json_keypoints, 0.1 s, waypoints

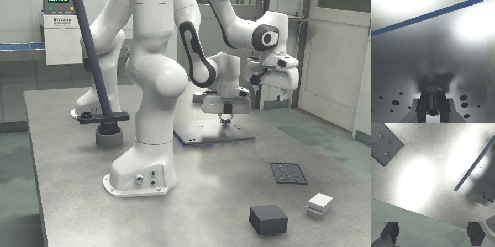R 520 -246 213, 0 -1 -100, -41 91 -1, 80. L 492 12 37, -1 -1 -100, 94 -34 0, 15. Camera -304 -1487 591, 36 88 -32, 93 -37 3
{"right": {"points": [519.4, -245.7, 333.4, 540.1, -292.0, 213.7, 499.4, -200.6, 213.2]}, "left": {"points": [492.5, 13.0, 156.8, 508.1, 6.2, 36.7, 475.7, 17.9, 36.8]}}

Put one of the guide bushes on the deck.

{"right": {"points": [520.2, -245.7, 333.2, 540.9, -292.0, 213.5, 500.2, -200.6, 212.9]}, "left": {"points": [492.9, 13.2, 155.5, 512.3, 4.4, 35.4, 471.6, 19.8, 35.6]}}
